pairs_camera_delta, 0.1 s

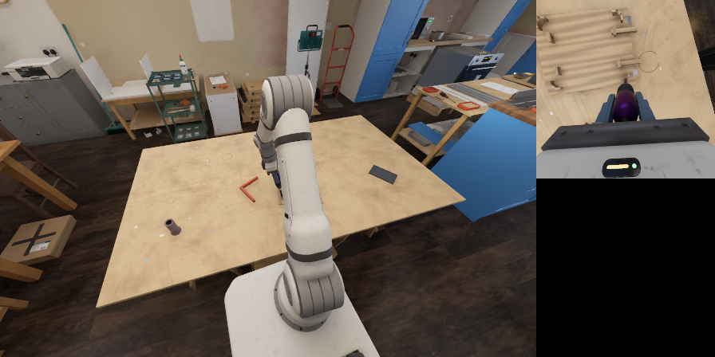R 43 -3 888, 27 71 65, -2 68 -74, 35. Base. Head -19 48. Camera 824, 0 -67 -74

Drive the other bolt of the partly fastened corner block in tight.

position x=-11 y=-1 z=+6 rotation rx=-2.0 ry=+2.6 rz=-2.3 grip=-35 | base forward=+0 left=+0 turn_left=+0.0 | head pan=+0.2 tilt=+0.0
